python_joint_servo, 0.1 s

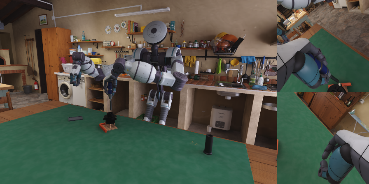R joints 76 47 -32 91 63 -79 0, 825 -336 305, 0 0 -100, 91 42 0, 0, tips 24 46 134, 27 71 136, 8 54 93. L joints 90 21 -63 87 92 -78 -42, 704 -100 261, 0 -2 -100, 18 98 -2, 26, tips 21 -34 153, 34 -79 154, 9 -82 154. Torso joints 482. Base. Camera 1669 665 531, -86 -46 -21, -48 88 2
right.servo_j([1.323, 0.813, -0.567, 1.587, 1.098, -1.386, 0.001])
right.gripper.move(0.000)
right.move_thumb(0.024, 0.046, 0.134)
right.move_index(0.027, 0.071, 0.136)
right.move_middle(0.008, 0.054, 0.093)
left.servo_j([1.576, 0.375, -1.092, 1.527, 1.613, -1.355, -0.728])
left.gripper.move(0.026)
left.move_thumb(0.021, -0.034, 0.153)
left.move_index(0.034, -0.079, 0.154)
left.move_middle(0.009, -0.082, 0.154)
torso.move(0.482)
base.move(0.000, 0.000, 0.000)

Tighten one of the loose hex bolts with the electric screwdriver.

right.servo_j([1.322, 0.814, -0.566, 1.588, 1.098, -1.386, 0.001])
right.move_thumb(0.024, 0.046, 0.133)
left.gripper.move(0.011)
left.move_thumb(0.023, -0.061, 0.144)
left.move_index(0.032, -0.068, 0.151)
left.move_middle(0.008, -0.066, 0.148)
